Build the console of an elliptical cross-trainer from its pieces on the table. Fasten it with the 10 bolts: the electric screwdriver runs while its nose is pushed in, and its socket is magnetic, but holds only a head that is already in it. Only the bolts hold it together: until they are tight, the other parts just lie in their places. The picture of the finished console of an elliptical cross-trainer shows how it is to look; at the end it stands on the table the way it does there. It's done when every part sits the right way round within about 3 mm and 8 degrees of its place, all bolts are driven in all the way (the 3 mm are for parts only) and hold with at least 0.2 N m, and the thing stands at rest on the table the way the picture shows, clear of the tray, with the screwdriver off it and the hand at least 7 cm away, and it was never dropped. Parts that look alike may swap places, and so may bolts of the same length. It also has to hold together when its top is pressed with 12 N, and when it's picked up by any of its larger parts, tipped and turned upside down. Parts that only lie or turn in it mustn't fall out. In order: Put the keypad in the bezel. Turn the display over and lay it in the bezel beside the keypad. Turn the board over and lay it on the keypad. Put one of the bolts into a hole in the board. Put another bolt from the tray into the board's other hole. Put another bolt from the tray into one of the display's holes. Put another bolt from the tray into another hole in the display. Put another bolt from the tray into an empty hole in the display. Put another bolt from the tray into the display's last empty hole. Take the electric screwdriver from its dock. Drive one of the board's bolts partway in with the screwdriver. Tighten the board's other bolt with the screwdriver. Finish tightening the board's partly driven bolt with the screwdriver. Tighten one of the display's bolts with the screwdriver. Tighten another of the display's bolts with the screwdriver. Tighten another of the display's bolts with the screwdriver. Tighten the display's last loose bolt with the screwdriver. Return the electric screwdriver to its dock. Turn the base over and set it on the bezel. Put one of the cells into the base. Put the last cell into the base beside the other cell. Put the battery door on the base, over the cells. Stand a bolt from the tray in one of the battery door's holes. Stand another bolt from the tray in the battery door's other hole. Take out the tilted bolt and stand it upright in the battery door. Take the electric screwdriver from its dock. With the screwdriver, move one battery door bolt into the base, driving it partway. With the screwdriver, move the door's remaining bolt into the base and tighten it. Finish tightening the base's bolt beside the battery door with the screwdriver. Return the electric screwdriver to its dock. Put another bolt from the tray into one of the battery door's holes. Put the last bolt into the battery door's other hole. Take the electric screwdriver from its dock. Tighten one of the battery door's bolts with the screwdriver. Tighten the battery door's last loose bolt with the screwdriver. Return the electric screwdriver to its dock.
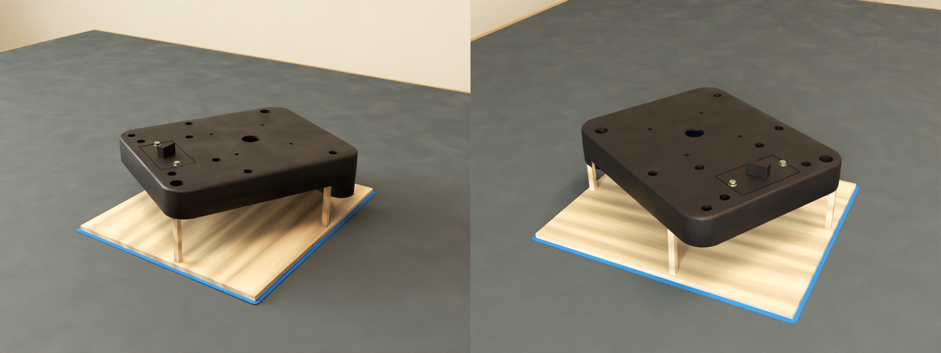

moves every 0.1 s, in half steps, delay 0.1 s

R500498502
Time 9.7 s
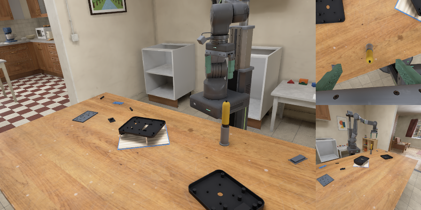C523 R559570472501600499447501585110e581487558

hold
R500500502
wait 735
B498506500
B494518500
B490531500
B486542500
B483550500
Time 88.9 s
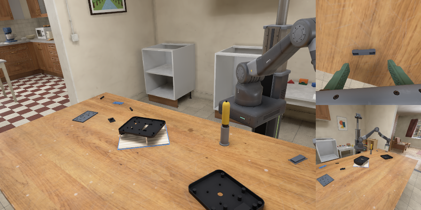C523 R634643382500600500530500595078e637534459

R503508496498504500500
hold
hold
hold
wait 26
R500502502
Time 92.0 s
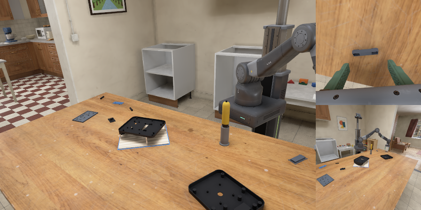C523 R635647380500600500533500594078e638536457

R494520501500500502500
R488538498
R488540498501500504500
R492532499
R498526502
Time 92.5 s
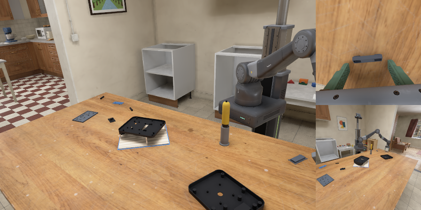C523 R633655380497600500533500594078e638541454

R500518502
R500508502
hold
R500498502500500500492
hold
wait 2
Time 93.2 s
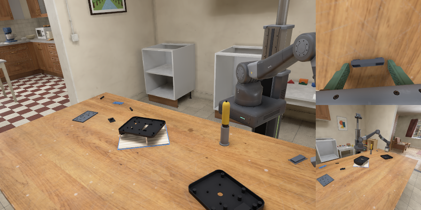C523 R632658380497600500533501594078e638544453

hold
hold
hold
R500498500498500500492
hold
R500498502500500500492
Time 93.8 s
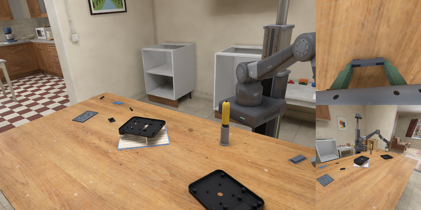C523 R632658379497600500533501594063e638544453

hold
hold
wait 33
R500494502
R500486502
R500478502500496502500
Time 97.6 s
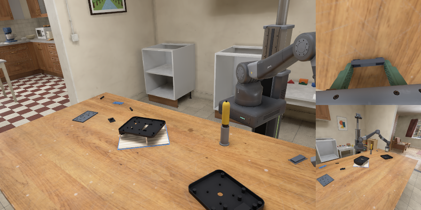C523 R632657379497600500533501594063e638543453

R497474504499492504500
R486466514499488506500
R461454530500482510500
R441448542500474512500
R432454544502470514500
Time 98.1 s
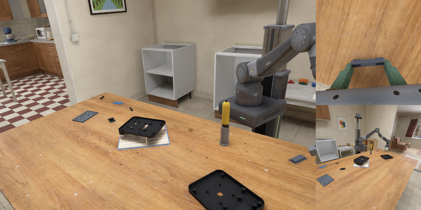C523 R626648384491600499521503598063e637536457

R428462548503468517500
R419466550505468517500
R413472551508470515500
R412482549508470515500
R410488547510470516500
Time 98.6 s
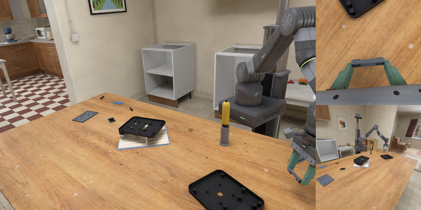C523 R604639397478597498490500600063e629523466

R408488547512470514500
R408490547512468514500
R408492547512468514500
R410492545514470512500
R415490542516470513500
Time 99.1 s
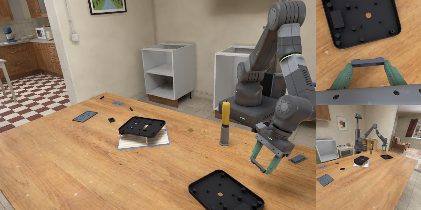C523 R578637409466594500462486591063e618517470

R417490542518470513500
R414490544519470511500
R412490543519470509500
R414490545519470509500
R416492546521470509500
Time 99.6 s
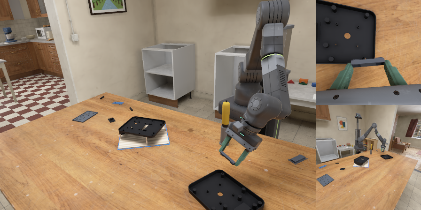C523 R554635421456590505439467572063e607516474

R418492544521472507500
R420490546521472507500
R421490551523472506500
R427492554523472506500
R430496558523472506500
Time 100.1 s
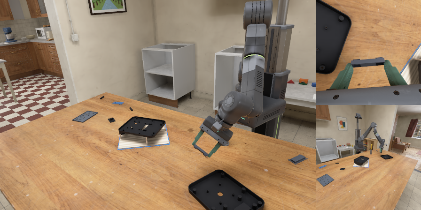C523 R531633433449585510425450544063e595515478

R434496563524472504500
R439498568524474502500
R443498568524474502500
R443496568524472502500
R443496568524472500500
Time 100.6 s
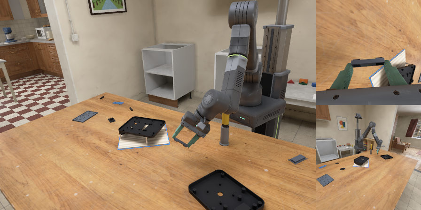C523 R513632451443581515419442509063e584514484

R444498572526474500500
R446498573526476500500
R447498571525474498500
R447498569527474498500
R447500567527474498500
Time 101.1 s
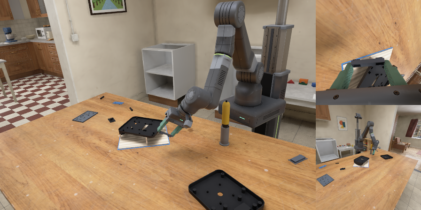C523 R497632470440578519420445474063e574513493

R448500565525476496500
R448498565525476494500
R450498565527474494500
R452498563527474494500
R449498567525476494500
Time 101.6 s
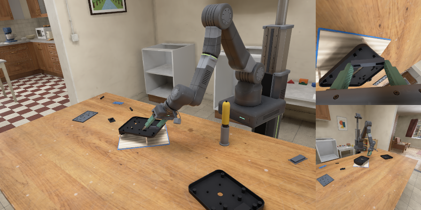C523 R483632488439576524428460442063e563515502

R442500576523478493500
R438502577523476493500
R436502571526476492500
R442504560526476492500
R454512548526476492500
